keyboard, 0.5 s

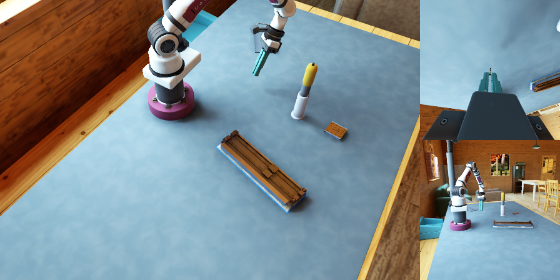R 173 880 993, -33 90 -27, 22 -21 -95, 6. Camera 946, 0 80 61, 100 0 0

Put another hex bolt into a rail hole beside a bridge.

> a32 r10 s113 k8 q14 j19 x6
